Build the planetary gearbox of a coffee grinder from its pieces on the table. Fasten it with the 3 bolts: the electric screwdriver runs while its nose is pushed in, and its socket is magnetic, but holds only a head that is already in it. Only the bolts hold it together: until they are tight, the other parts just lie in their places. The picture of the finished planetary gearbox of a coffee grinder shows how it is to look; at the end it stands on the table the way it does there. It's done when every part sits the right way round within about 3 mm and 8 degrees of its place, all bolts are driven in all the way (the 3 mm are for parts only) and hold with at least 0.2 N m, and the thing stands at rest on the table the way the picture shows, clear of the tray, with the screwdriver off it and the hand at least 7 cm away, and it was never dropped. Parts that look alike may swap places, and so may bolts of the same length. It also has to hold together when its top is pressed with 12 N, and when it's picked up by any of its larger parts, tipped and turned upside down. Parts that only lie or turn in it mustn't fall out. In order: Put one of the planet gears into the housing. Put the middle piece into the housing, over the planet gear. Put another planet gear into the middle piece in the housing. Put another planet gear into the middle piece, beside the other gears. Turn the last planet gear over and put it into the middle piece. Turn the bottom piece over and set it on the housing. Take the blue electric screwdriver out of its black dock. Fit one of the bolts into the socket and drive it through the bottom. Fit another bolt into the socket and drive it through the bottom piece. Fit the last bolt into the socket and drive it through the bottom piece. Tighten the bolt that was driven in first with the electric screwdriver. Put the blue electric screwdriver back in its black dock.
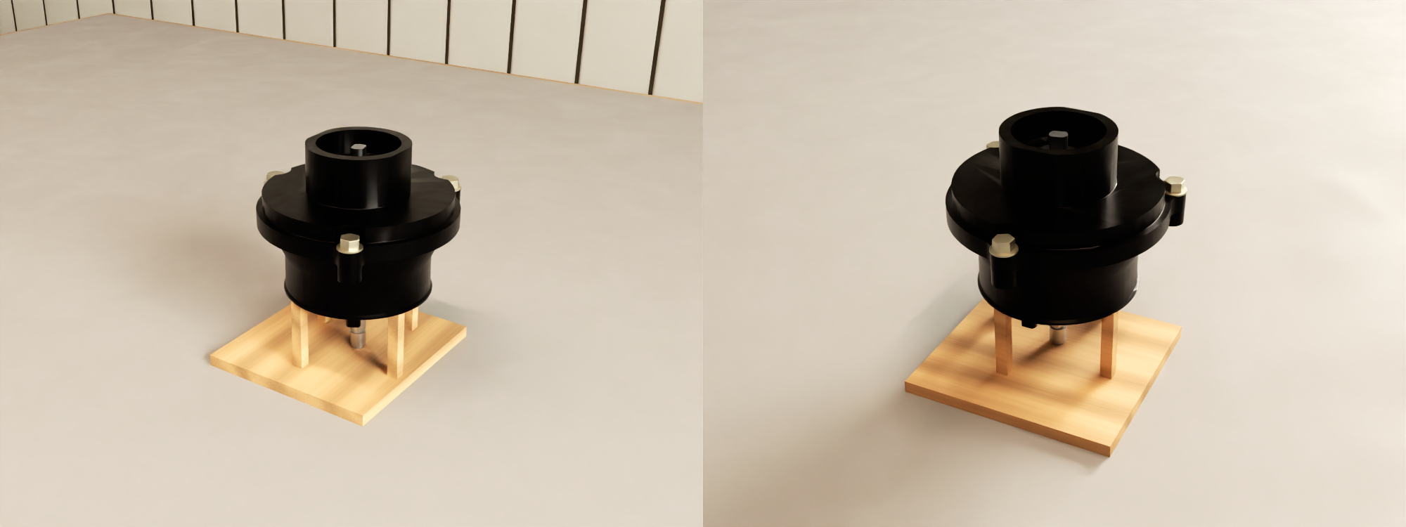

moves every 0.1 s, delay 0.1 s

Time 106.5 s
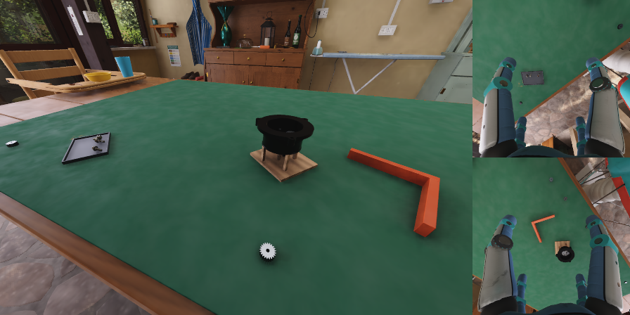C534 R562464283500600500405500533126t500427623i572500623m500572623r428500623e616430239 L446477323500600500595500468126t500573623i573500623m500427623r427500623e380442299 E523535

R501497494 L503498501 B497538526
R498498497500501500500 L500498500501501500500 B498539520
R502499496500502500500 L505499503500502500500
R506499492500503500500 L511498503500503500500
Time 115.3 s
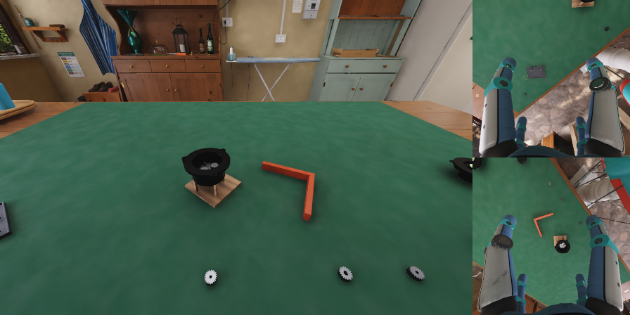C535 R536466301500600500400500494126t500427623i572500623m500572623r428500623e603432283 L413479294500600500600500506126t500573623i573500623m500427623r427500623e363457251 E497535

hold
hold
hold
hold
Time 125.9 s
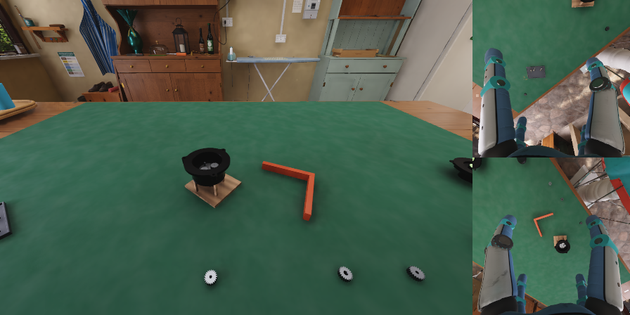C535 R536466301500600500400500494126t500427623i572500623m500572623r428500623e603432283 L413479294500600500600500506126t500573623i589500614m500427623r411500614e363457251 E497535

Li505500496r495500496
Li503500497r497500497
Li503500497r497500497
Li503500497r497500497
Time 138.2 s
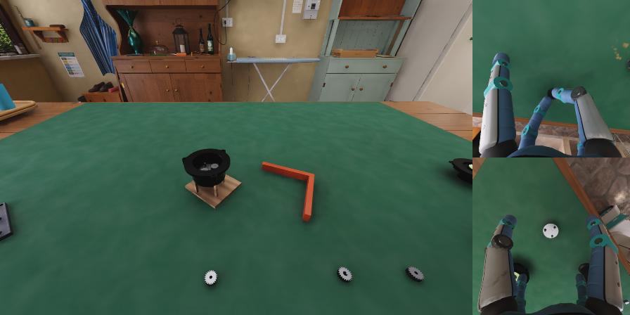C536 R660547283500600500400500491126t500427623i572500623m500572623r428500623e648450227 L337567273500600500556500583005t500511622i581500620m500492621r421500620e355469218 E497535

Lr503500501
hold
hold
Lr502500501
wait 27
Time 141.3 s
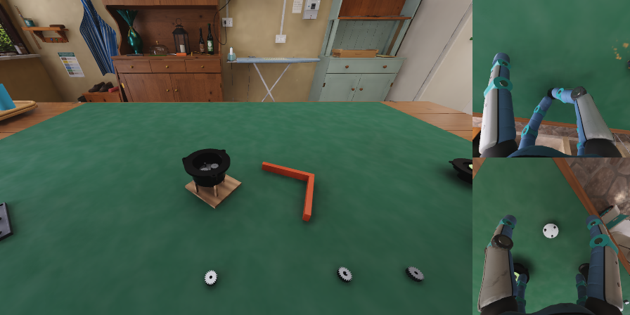C536 R660547283500600500400500491126t500427623i572500623m500572623r428500623e648450227 L337567273500600500556500583005t500511622i581500620m500492621r425500622e355469218 E497535

L501496500
L502493501
L508491503
L515489505
L524489508
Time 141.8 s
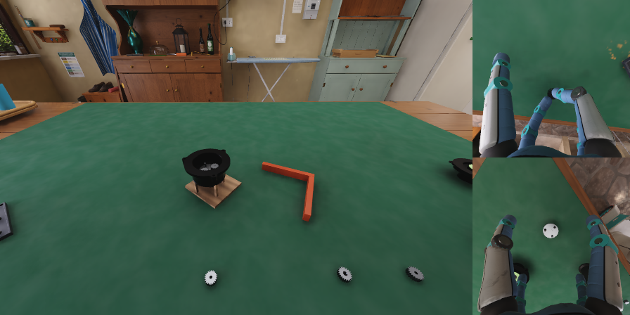C536 R660547283500600500400500491126t500427623i572500623m500572623r428500623e648450227 L339565273500600500556500583005t500511622i581500620m500492621r425500622e355468218 E497535

L531490510500499500500
L536492510
L537492510501499500500
L538492511
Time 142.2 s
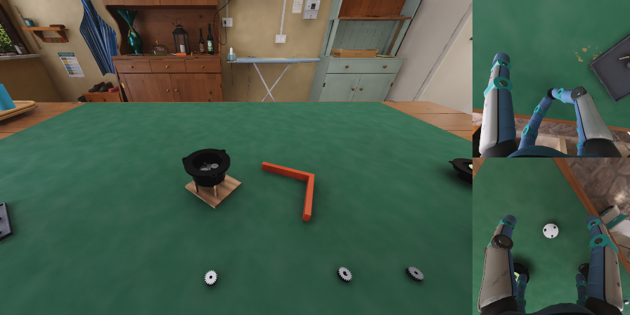C536 R660547283500600500400500491126t500427623i572500623m500572623r428500623e648450227 L352562278500600500555500583005t500511622i581500620m500492621r425500622e355466219 E497535

L538492512
L537493513
L536495513500499500500
L535496512501499500500
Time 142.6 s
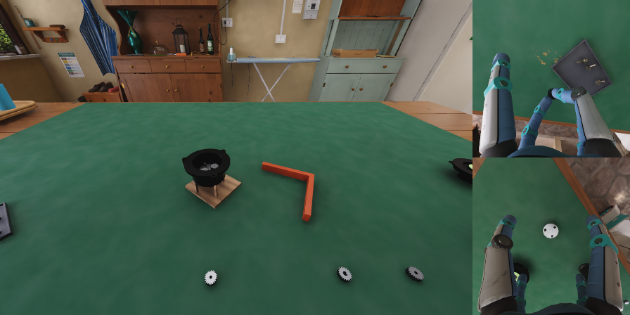C536 R660547283500600500400500491126t500427623i572500623m500572623r428500623e648450227 L368559283500600501555499584005t500511622i581500620m500492621r425500622e356468222 E497535

L535496512
L535495512e504508518
Re500501499 L536494512500499499500
L536494511
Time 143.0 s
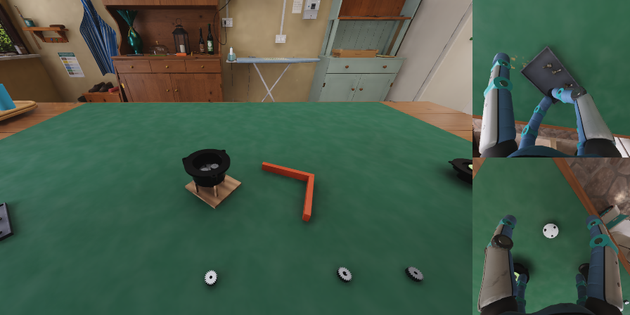C536 R660547283500600500400500491126t500427623i572500623m500572623r428500623e648450227 L382558288500600502554498584005t500511622i581500620m500492621r425500622e357472229 E497535

L536493509501499500500
L535491510
L537493510e510508524
L537494510
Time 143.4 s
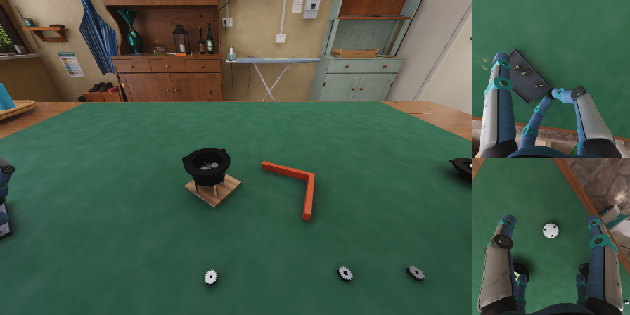C535 R658547283500600500400500493126t500427623i572500623m500572623r428500623e645450227 L398555297500600503554497584005t500511622i581500620m500492621r425500622e357477241 E497535

L537494510
L536495510500499500500
L536494510501499500500
L537494509
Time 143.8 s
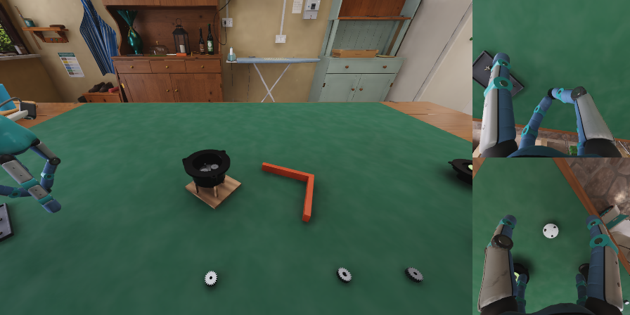C536 R660548283500600500400500491126t500427623i572500623m500572623r428500623e648450227 L416554299500600503552497585005t500511622i581500620m500492621r425500622e365482249 E497535

L538493509
L538493511501499500500
L537493513
L536492513
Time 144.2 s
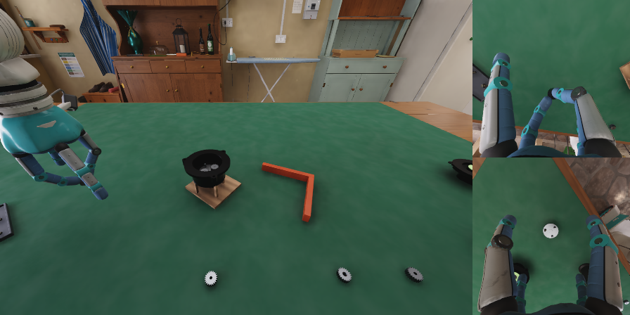C536 R660548283500600500400500491126t500427623i572500623m500572623r428500623e648450227 L433552304500600504551496586005t500511622i581500620m500492621r425500622e374487260 E497535

L536492513
L536493513501499500500
L535493513
L535493512
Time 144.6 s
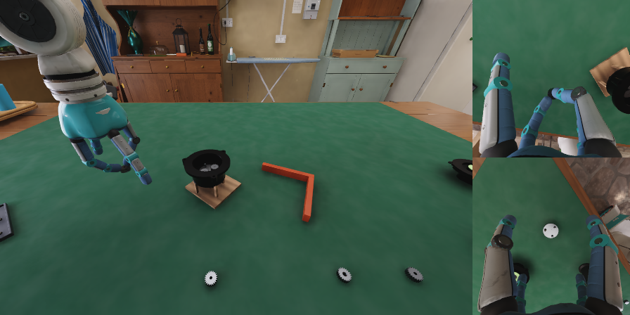C536 R660548283500600500400500491126t500427623i572500623m500572623r428500623e648450227 L449549310500600505550496586005t500511622i581500620m500492621r425500622e387490271 E497535

L536493512
L536493513501499500500
L535492513
L535493511
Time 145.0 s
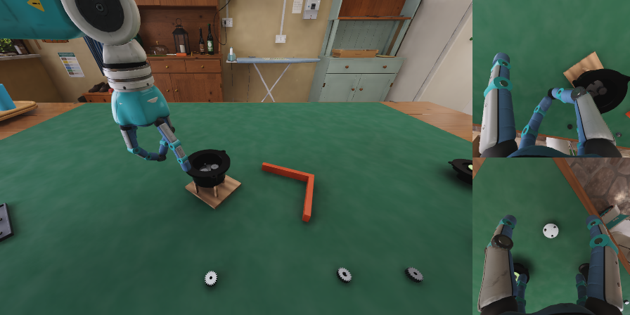C536 R660548283500600500400500491126t500427623i572500623m500572623r428500623e648450227 L465547316499600505550496587005t500511622i581500620m500492621r425500622e401490280 E497535

L535495509501500499500
L530499507
L521503506501499500500
L512505503
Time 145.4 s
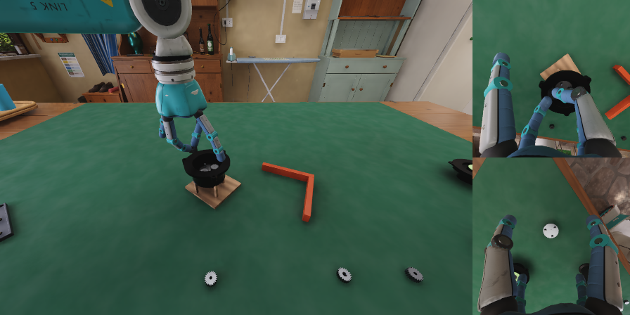C536 R660548283500600500400500491126t500427623i572500623m500572623r428500623e648450227 L479546321500600506549495587005t500511622i581500620m500492621r425500622e415490285 E497535

L505505501
L501504500
hold
hold
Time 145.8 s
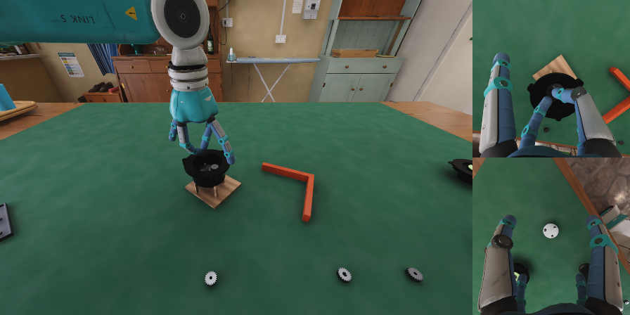C536 R660548283500600500400500491126t500427623i572500623m500572623r428500623e648450227 L483549322500600507549494587005t500511622i581500620m500492621r425500622e418491286 E497535

hold
hold
hold
L500498499
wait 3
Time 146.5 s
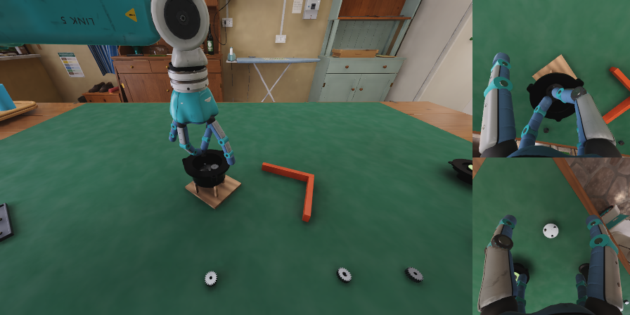C536 R660548283500600500400500491126t500427623i572500623m500572623r428500623e648450227 L483549322500600507549494587005t500511622i581500620m500492621r425500622e418491286 E497535

hold
hold
hold
hold
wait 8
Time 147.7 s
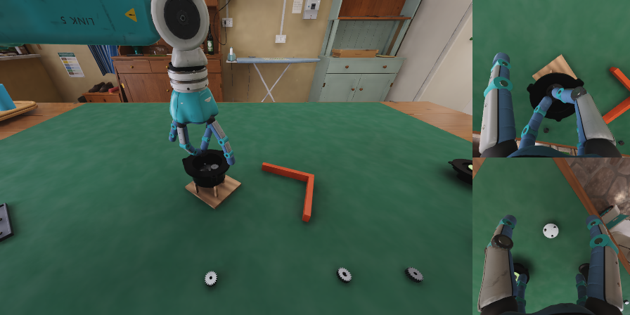C536 R660548283500600500400500491126t500427623i572500623m500572623r428500623e648450227 L483549322500600507549494587005t500511622i581500620m500492621r425500622e418491286 E497535

hold
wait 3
L500500499500501501500
L501502498
L502502497500501501500
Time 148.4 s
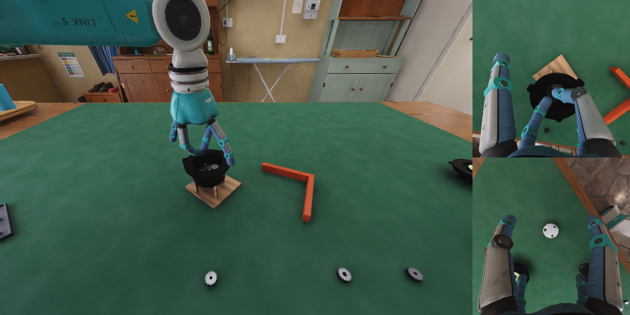C536 R660548283500600500400500491126t500427623i572500623m500572623r428500623e648450227 L483549322499600507549495587005t500511622i581500620m500492621r425500622e419491286 E497535

L501503497500500502500
L500503499
L500503499
L501504499
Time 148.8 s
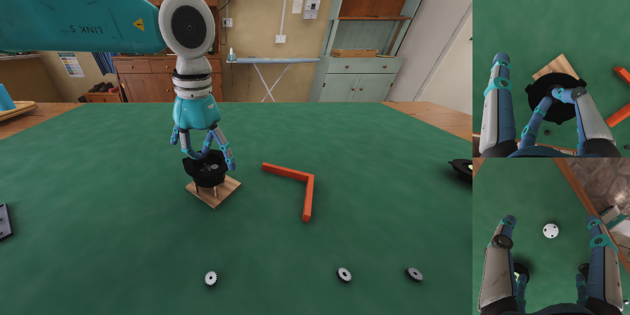C536 R660548283500600500400500491126t500427623i572500623m500572623r428500623e648450227 L483551321497600507549496587005t500511622i581500620m500492621r425500622e420492286 E497535

L501504499
L501503500
L500503500
L500502500
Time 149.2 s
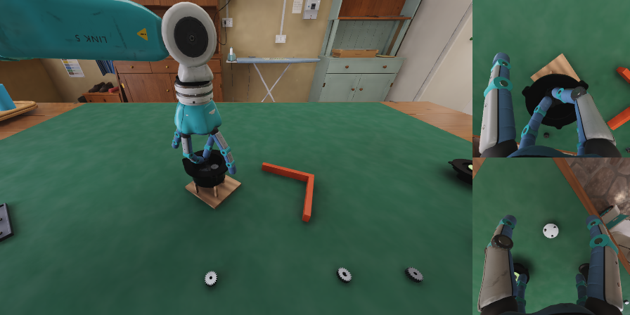C536 R660548283500600500400500491126t500427623i572500623m500572623r428500623e648450227 L483554321497600507550496587005t500511622i581500620m500492621r425500622e420493285 E497535

L500502499
L500501499
L500498500
R500499500 L500498500
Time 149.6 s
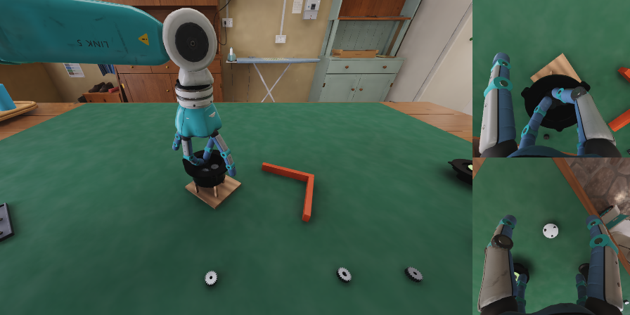C536 R660548283500600500400500491126t500427623i572500623m500572623r428500623e648450227 L483555321497600507550496587005t500511622i581500620m500492621r425500622e421494285 E497535

hold
hold
hold
hold
hold
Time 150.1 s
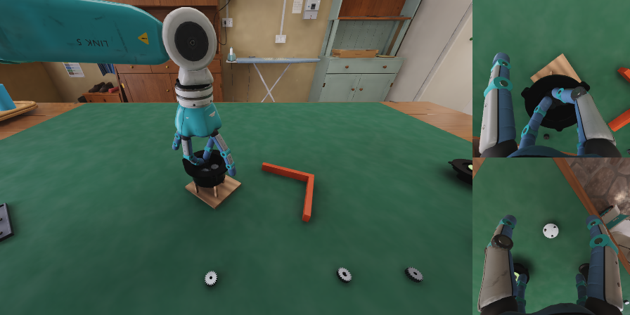C536 R660548283500600500400500491126t500427623i572500623m500572623r428500623e648450227 L483555321497600507550496587005t500511622i581500620m500492621r425500622e420494285 E497535

L500497499
L500493499
L500489500
L500489500
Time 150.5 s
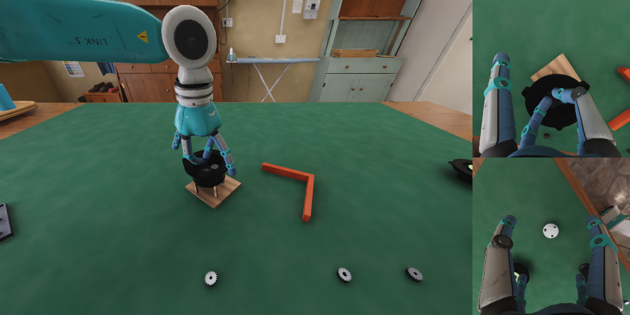C536 R660548283500600500400500491126t500427623i572500623m500572623r428500623e648450227 L483554321497600507550496587005t500511622i581500620m500492621r425500622e420493285 E497535

L500491500
hold
hold
L500498499
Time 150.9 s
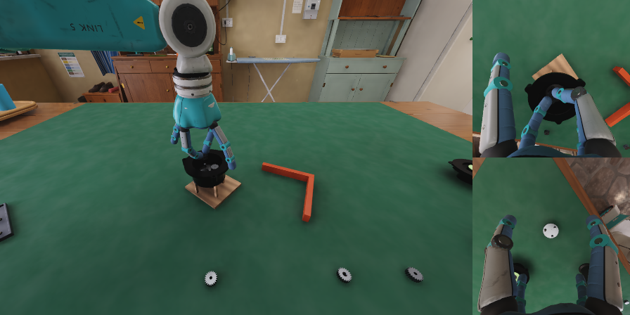C536 R660548283500600500400500491126t500427623i572500623m500572623r428500623e648450227 L483551321497600507550496587005t500511622i581500620m500492621r425500622e420492286 E497535

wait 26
L500500499500501500500
L501502498
L501503498
L500503499
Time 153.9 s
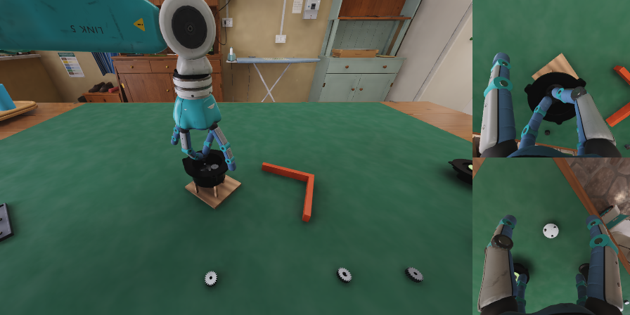C536 R660548283500600500400500491126t500427623i572500623m500572623r428500623e648450227 L483551321497600507550496586005t500511622i581500620m500492621r425500622e420492286 E497535

L500503499
L500503500
L500503500
L500502500
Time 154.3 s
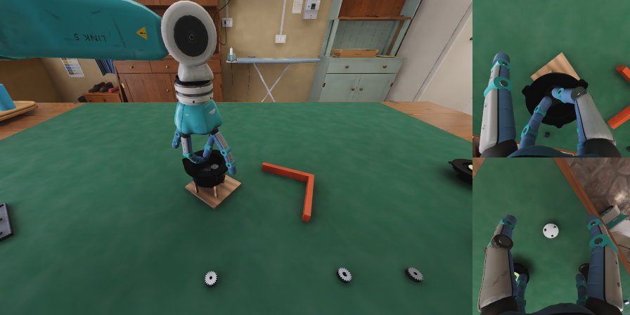C536 R660548283500600500400500491126t500427623i572500623m500572623r428500623e648450227 L483554321497600506550496586005t500511622i581500620m500492621r425500622e420493285 E497535

L500501500
L499501499
L499502499
L500503500
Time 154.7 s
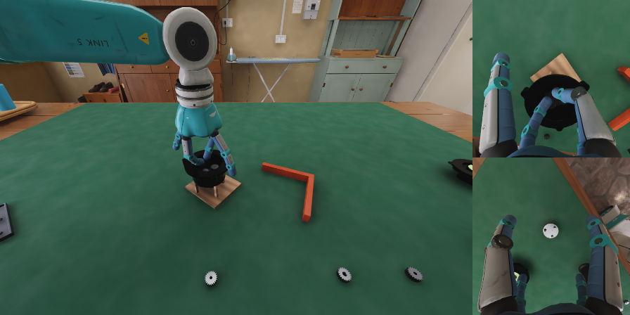C536 R660548283500600500400500491126t500427623i572500623m500572623r428500623e648450227 L483555321497600507550496586005t500511622i581500620m500492621r425500622e420494285 E497535

L500501500
L500500500
L500500500
L500500500
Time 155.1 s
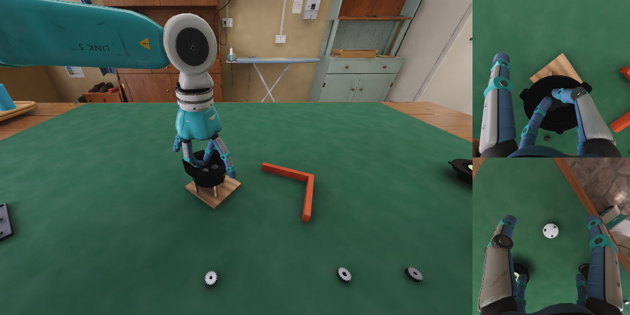C536 R660548283500600500400500491126t500427623i572500623m500572623r428500623e648450227 L483556321497600506550496586005t500511622i581500620m500492621r425500622e421495285 E497535

hold
L500499500
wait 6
Lt500491495m500513492
Lt500492495m500511493
Lt500493496i501500499m500510494r499500500
Lt500496497i505500497m500506496r493500497
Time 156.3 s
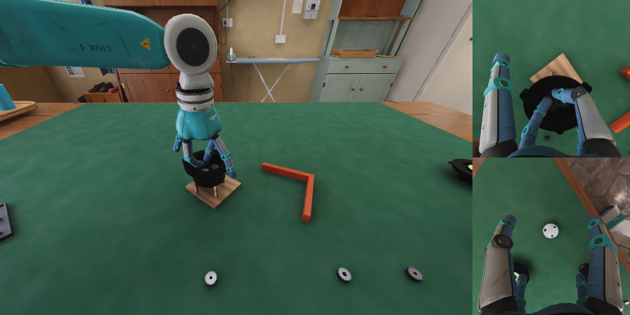C536 R660548283500600500400500491126t500427623i572500623m500572623r428500623e648450227 L483556321497600506550496586005t500511622i581500620m500492621r425500622e421495285 E497535

Lt500501500i508500495m500498500r485500491
Lt500505502i514500490m500493502r485500491
Lm500491502r489500492
Lt500506502m500490503r491500493
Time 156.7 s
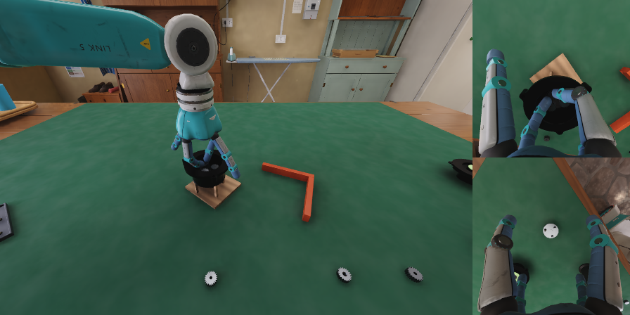C536 R660548283500600500400500491126t500427623i572500623m500572623r428500623e648450227 L483556321497600506550496586006t500511621i589500615m500491621r413500616e421495285 E497535

Lt500506502i503500497r494500495
L499496499t500507502i503500497m500489504
L499494499t500507503i503500497m500488505
L499492500i503500497m500488504
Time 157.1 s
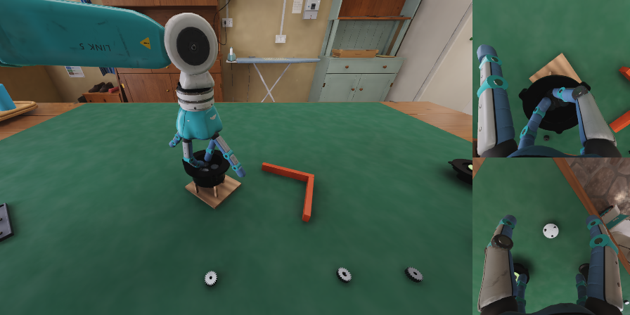C536 R660548283500600500400500491126t500427623i572500623m500572623r428500623e648450227 L484556321497600507550496586009t500512622i593500611m500490621r405500610e421494285 E497535

L499492500t500505502
L499495500500500500500i503500497
Lt500503501
Lm500499501
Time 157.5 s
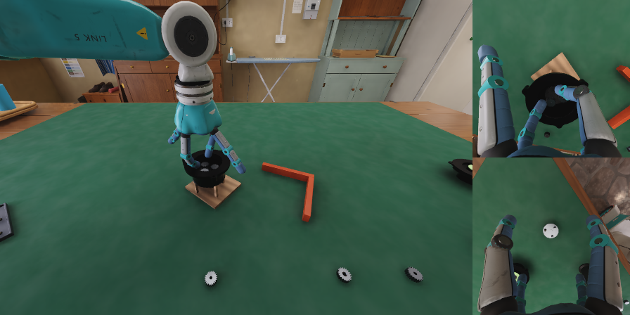C536 R660548283500600500400500491126t500427623i572500623m500572623r428500623e648450227 L483553321497600506550496586024t500517624i593500611m500480624r404500609e420493285 E497535

Lt500495498i503500497m500508496
Lt500490495i501500499m500517492r503500503
Lt500499500m500504499r502500502
Li502500498r499500499
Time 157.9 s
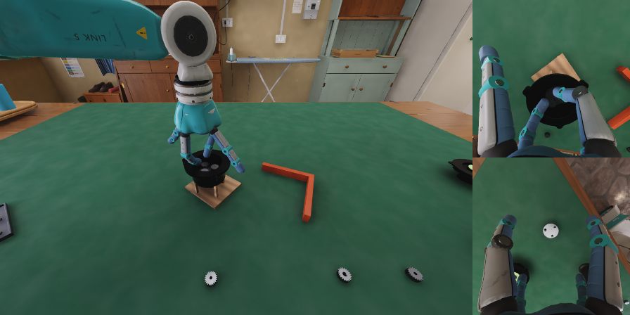C536 R660548283500600500400500491126t500427623i572500623m500572623r428500623e648450227 L483553321497600506550496586008t500511621i592500612m500489620r405500610e420493285 E497535

Li502500498
Li502500498
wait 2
Li504500497
hold
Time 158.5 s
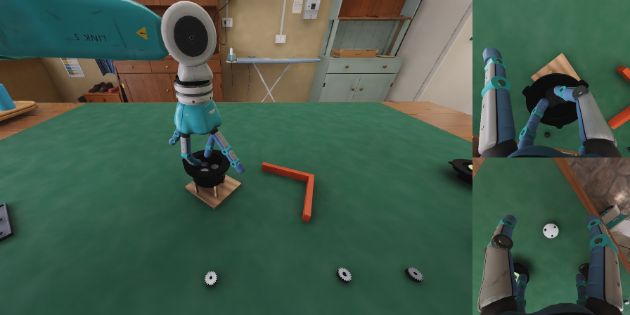C536 R660548283500600500400500491126t500427623i572500623m500572623r428500623e648450227 L483553321497600506550496586017t500515623i590500614m500485623r405500610e420493285 E497535

hold
Li503500497
Li503500497
Li503500497
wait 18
Ri501500500r499500500
Ri506500497r494500497
Ri512500494r488500494
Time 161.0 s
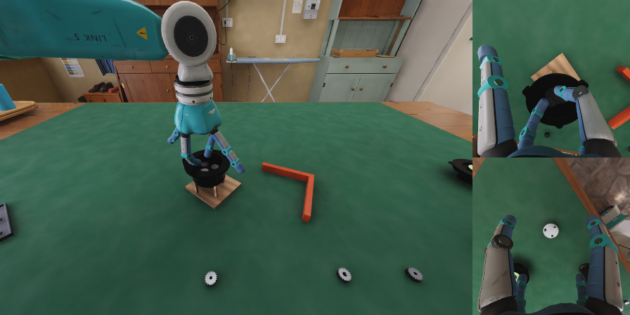C536 R660548283500600500400500491126t500427623i573500623m500572623r427500623e648450227 L483553321497600506550496586017t500515623i593500611m500485623r405500610e420493285 E497535

Ri515500491r485500491
Ri515500491r485500491
Ri512500491r487500491
Ri509500493r491500493
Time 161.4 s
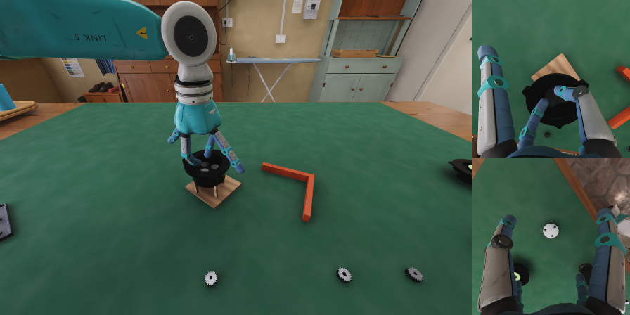C536 R660548283500600500400500491126t500427623i587500616m500572623r413500616e648450227 L483553321497600506550496586017t500515623i593500611m500485623r405500610e420493285 E497535

hold
Ri502500498r498500498
Ri502500498r497500497
hold
Ri502500498
hold
Ri502500498r498500498
Ri502500498
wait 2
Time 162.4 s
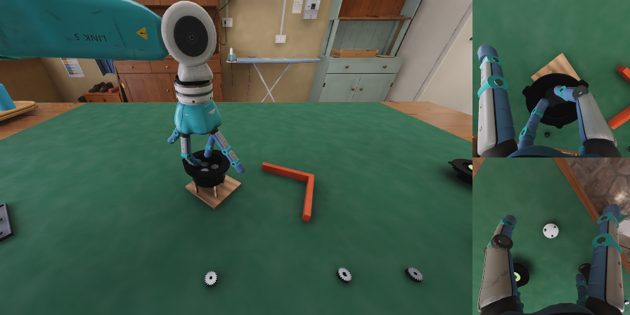C536 R660548283500600500400500491126t500427623i590500614m500572623r406500611e648450227 L483553321497600506550496586017t500515623i593500611m500485623r405500610e420493285 E497535

Ri504500497
hold
hold
Ri503500497
Ri503500497
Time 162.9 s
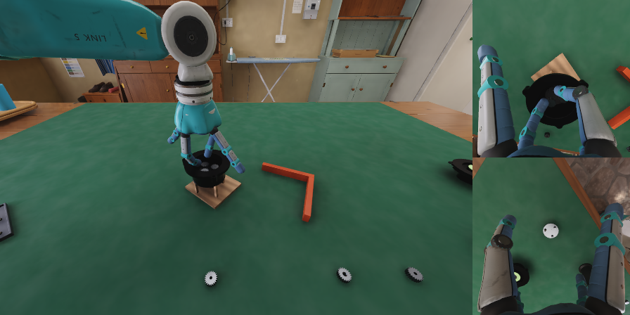C536 R660548283500600500400500491126t500427623i592500612m500572623r406500611e648450227 L483553321497600506550496586017t500515623i593500611m500485623r405500610e420493285 E497535

Ri503500497
hold
Ri503500497
Ri503500497r497500497
hold
Rr498500498
Ri505500495
hold
Rr498500498
Rt500502500i503500497m500498500r497500497
R500499499t500507502i502500498m500490503r497500497 L500495499
Rt500518504i501500500m500473505r499500499 L500499499
Rt500528504i498500502m500458503r502500501
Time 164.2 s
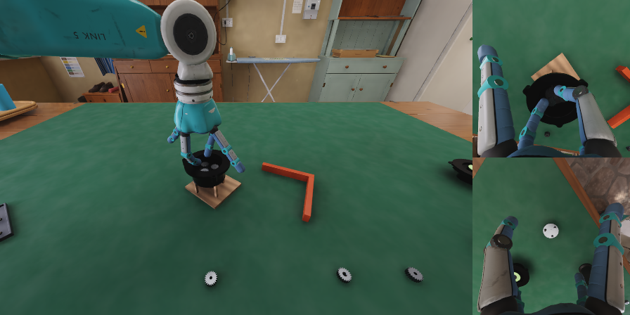C536 R660548283500600500400500491122t500432624i593500612m500567625r408500612e648450227 L483553321497600506550496586017t500515623i593500611m500485623r405500610e420493285 E497535

Rt500526501i496500503m500461499r504500503
Rt500517500i495500504m500473497r504500503
Ri495500504m500488497r502500502
Rt500481498i506500495m500522498r494500495
